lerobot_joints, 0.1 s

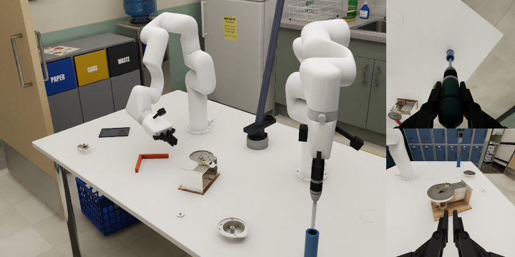R joints -13 8 10 146 79 75 -153, 404 -130 137, 0 95 -30, 100 0 0, 8. L joints 5 10 -42 91 7 82 83, 496 610 332, 0 1 -100, 86 51 1, 33. Camera 1446 1161 953, -61 -67 -42, -73 69 -5
{"right_j1.pos": -12.6, "right_j2.pos": 8.1, "right_j3.pos": 9.9, "right_j4.pos": 146.3, "right_j5.pos": 79.1, "right_j6.pos": 74.6, "right_j7.pos": -153.5, "right_grip.pos": 9, "left_j1.pos": 5.3, "left_j2.pos": 9.8, "left_j3.pos": -42.2, "left_j4.pos": 90.8, "left_j5.pos": 6.7, "left_j6.pos": 81.6, "left_j7.pos": 83.2, "left_grip.pos": 37}

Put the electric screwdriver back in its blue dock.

{"right_j1.pos": -12.6, "right_j2.pos": 8.1, "right_j3.pos": 9.9, "right_j4.pos": 146.3, "right_j5.pos": 79.1, "right_j6.pos": 74.6, "right_j7.pos": -153.5, "right_grip.pos": 10, "left_j1.pos": 5.4, "left_j2.pos": 9.7, "left_j3.pos": -42.1, "left_j4.pos": 91.5, "left_j5.pos": 6.7, "left_j6.pos": 80.9, "left_j7.pos": 83.2, "left_grip.pos": 0}
